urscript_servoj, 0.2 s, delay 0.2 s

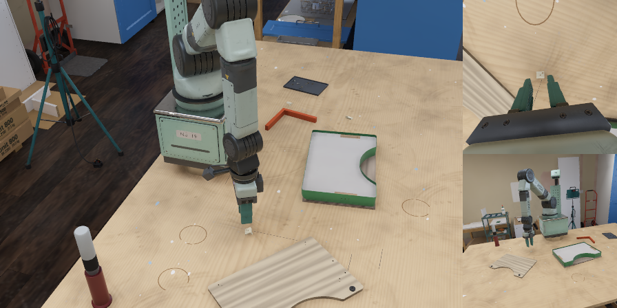R joints 50 45 0 133 -15 2 -63, 212 -285 828, 0 0 -100, -46 89 0, 31. Camera 557 -1236 1749, -30 76 -58, 94 34 -5
servoj([0.8774, 0.7809, 0.0056, 2.3280, -0.2546, 0.0349, -1.0936])
rq_move(170)

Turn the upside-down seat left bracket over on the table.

servoj([0.7405, 0.8030, -0.0922, 2.2919, -0.0073, 0.0955, -0.8093])
